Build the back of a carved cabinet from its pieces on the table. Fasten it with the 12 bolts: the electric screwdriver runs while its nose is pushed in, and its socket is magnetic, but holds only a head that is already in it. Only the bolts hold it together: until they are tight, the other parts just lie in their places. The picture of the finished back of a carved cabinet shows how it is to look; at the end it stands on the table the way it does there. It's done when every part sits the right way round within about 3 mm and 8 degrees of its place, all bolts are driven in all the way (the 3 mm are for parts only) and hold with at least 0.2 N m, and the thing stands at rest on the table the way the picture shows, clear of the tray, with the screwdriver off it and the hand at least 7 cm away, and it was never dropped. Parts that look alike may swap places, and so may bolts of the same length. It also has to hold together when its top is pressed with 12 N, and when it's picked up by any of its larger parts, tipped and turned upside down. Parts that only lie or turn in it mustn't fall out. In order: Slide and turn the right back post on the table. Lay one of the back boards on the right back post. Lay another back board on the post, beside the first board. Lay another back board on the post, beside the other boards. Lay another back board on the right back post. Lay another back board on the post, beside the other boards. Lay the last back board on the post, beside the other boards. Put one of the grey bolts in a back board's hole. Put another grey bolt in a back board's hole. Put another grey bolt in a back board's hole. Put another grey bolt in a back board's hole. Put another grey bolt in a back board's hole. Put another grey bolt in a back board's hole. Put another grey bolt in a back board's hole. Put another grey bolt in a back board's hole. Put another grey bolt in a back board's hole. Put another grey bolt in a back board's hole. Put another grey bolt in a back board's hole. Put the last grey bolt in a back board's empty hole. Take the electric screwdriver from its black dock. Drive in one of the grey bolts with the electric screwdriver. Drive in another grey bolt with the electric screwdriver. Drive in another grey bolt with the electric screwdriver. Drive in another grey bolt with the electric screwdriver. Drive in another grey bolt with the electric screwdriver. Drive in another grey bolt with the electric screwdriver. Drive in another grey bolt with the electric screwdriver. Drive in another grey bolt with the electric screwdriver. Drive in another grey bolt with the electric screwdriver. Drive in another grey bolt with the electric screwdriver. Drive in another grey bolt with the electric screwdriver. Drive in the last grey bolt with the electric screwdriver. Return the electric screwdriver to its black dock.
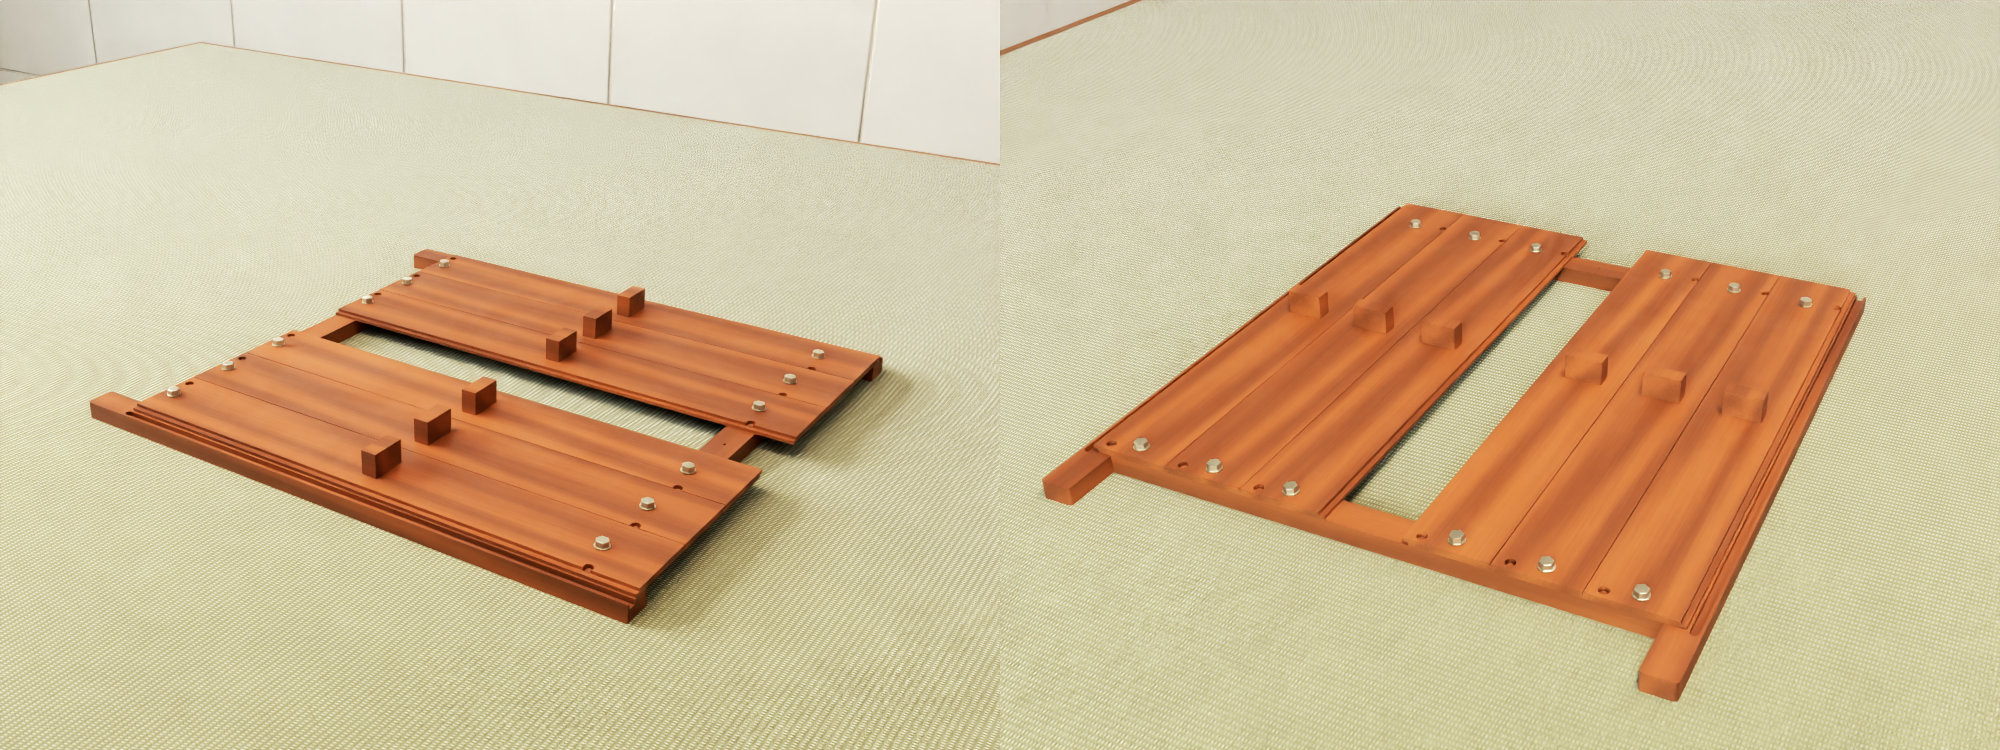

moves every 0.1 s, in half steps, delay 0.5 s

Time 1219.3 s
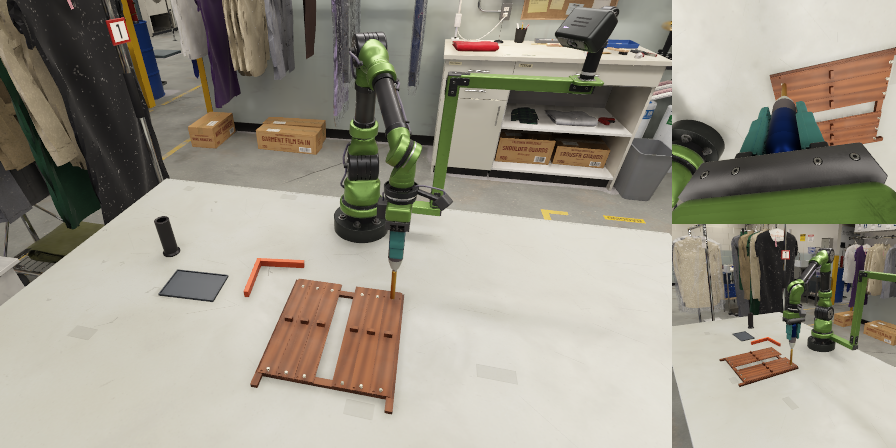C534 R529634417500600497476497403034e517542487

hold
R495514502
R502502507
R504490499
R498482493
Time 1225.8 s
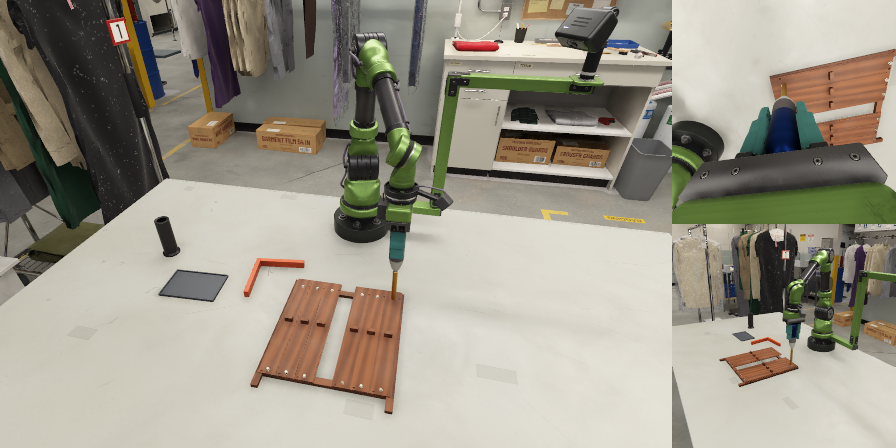C534 R529634417500600496476496403034e517542487

hold
hold
hold
hold
hold
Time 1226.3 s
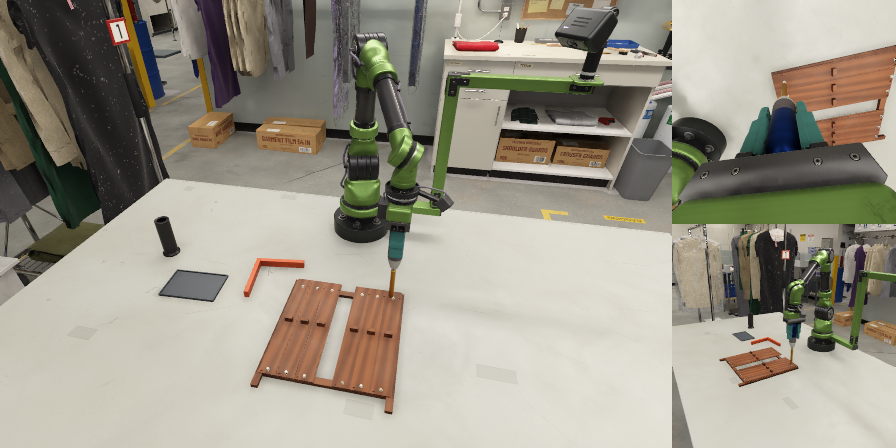C534 R530634418500600499476499403034e517542487

hold
hold
hold
hold
hold
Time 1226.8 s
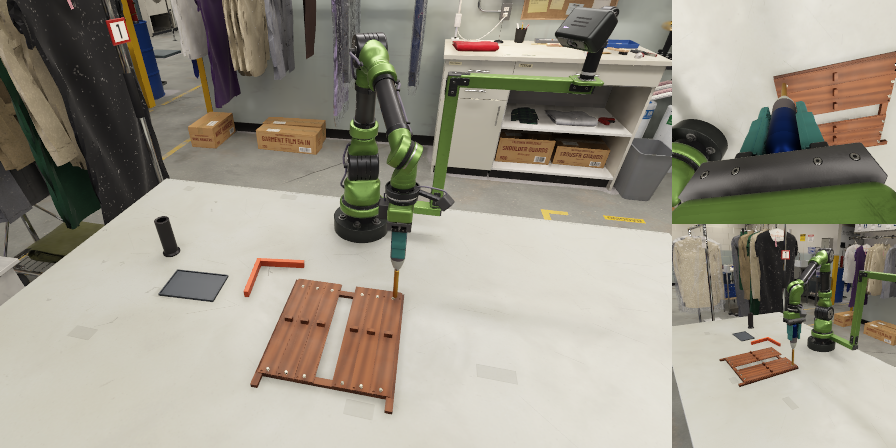C534 R530634417503600497476498403034e517542486

hold
hold
hold
hold
hold
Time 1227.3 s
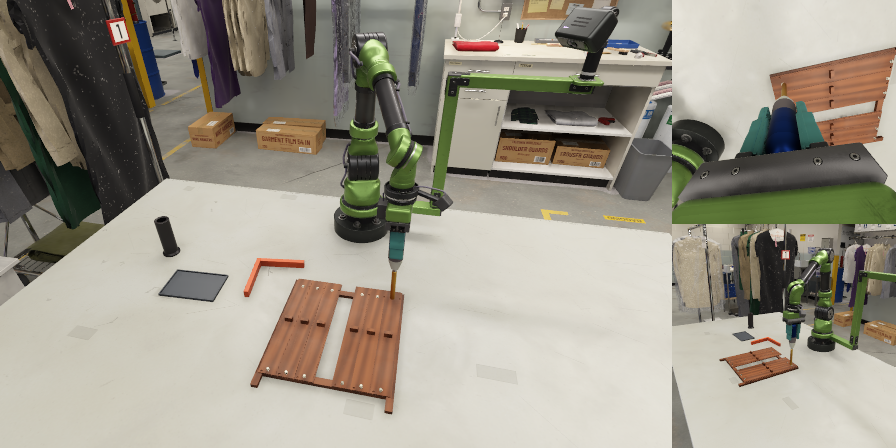C534 R529634417500600497476497403034e517542487

hold
hold
hold
hold
hold
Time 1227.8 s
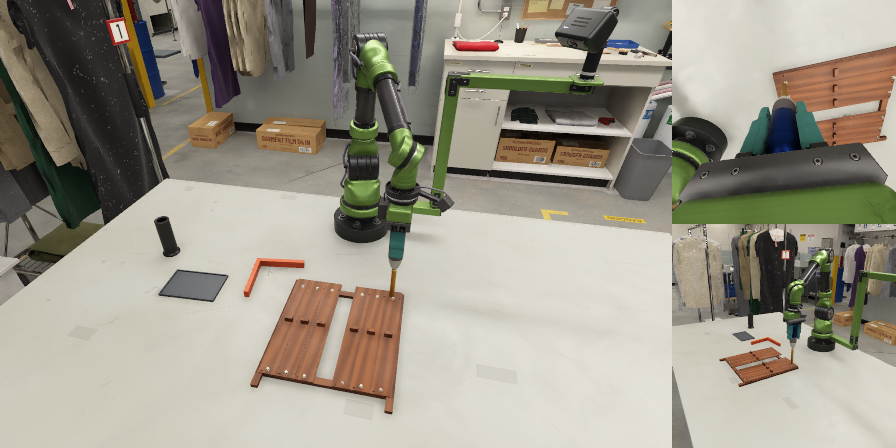C534 R530634418501600499476500403034e517542486

R495522509
R503506510
R502488501
R486484491504500493500
R478494484513500486500
